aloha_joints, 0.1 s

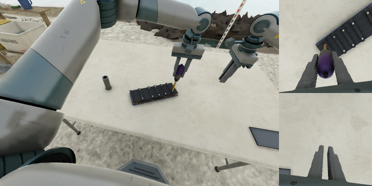R joints 88 45 -76 91 -91 103 -45, 651 -313 939, -1 0 -100, 100 1 -1, 11. L joints 110 2 -109 79 112 -76 72, 630 -80 943, 3 0 -100, -1 100 0, 33. Torso joints 614. Base. Head 14 50. Camera 131 17 1334, 62 16 -77, 24 -97 0
[1.922, 0.035, -1.903, 1.372, 1.954, -1.331, 1.250, 0.26, 1.539, 0.793, -1.321, 1.593, -1.592, 1.796, -0.787, 0.08, 0.614, 0.000, 0.000, 0.000, 0.245, 0.873]

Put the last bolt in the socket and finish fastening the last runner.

[1.914, 0.038, -1.903, 1.374, 1.956, -1.330, 1.249, 0.00, 1.538, 0.793, -1.321, 1.592, -1.592, 1.796, -0.787, 0.08, 0.614, 0.000, 0.000, 0.000, 0.242, 0.874]
